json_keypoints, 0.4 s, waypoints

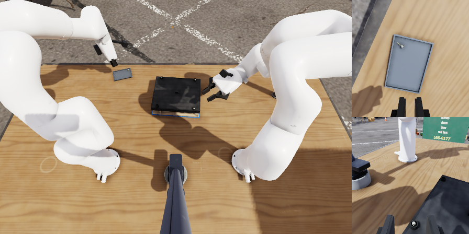R 343 -158 162, -45 83 -32, 88 48 0, 37. L 590 350 122, 0 0 -100, -87 -49 0, 10. Head 0 63. Camera -97 0 788, 45 0 -89, 0 -100 0
{"right": {"points": [397.1, -257.5, 200.6, 318.0, -171.2, 161.7, 368.1, -144.2, 161.6]}, "left": {"points": [590.1, 350.9, 242.1, 577.2, 343.2, 122.1, 603.4, 357.7, 122.1]}, "head": [-0.001, 1.100]}

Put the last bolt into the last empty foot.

{"right": {"points": [390.2, -340.0, 259.5, 327.3, -258.8, 187.4, 397.8, -237.7, 187.1]}, "left": {"points": [596.7, 340.0, 231.1, 581.6, 340.0, 111.2, 611.5, 338.8, 111.1]}, "head": [-0.003, 1.100]}
